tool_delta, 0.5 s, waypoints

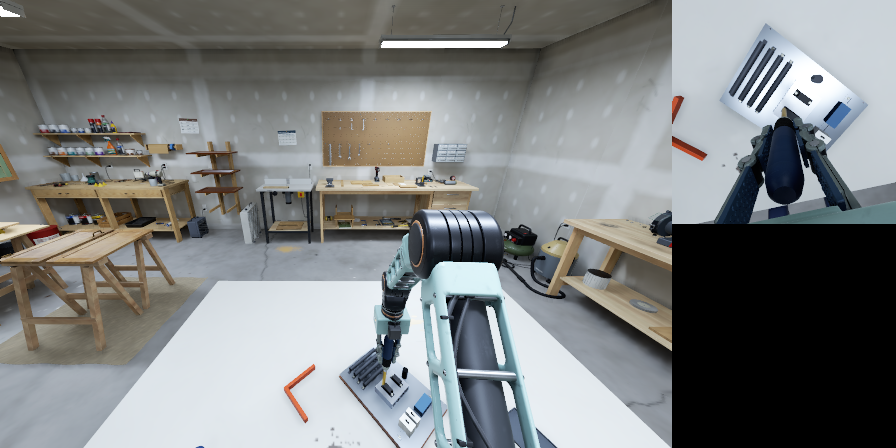R 164 663 512, 0 100 0, 100 0 0, 29. Base. Camera 851, 0 37 93, 100 0 0

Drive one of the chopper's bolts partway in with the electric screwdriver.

R500500500500500500486 B500500500
